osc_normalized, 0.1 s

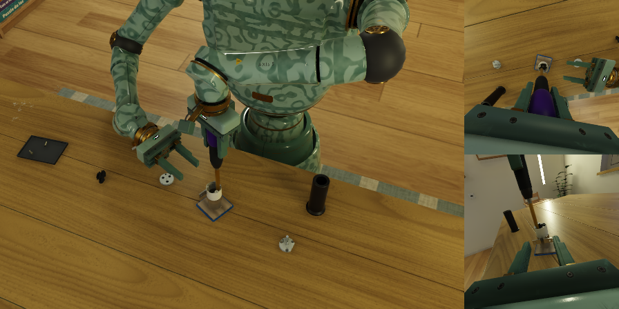R 443 -96 78, 34 93 -14, 94 -34 0, 44. L 465 -5 219, 0 0 -100, -44 -90 0, 35. Base. Camera 1075 285 989, -60 -25 -76, -37 93 -1

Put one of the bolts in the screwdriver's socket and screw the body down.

[0.000, 0.000, 0.000, 0.000, 0.000, 0.000, 0.20, 0.000, 0.000, 0.000, 0.000, 0.000, 0.000, 0.99, 0.000, 0.000, 0.000]
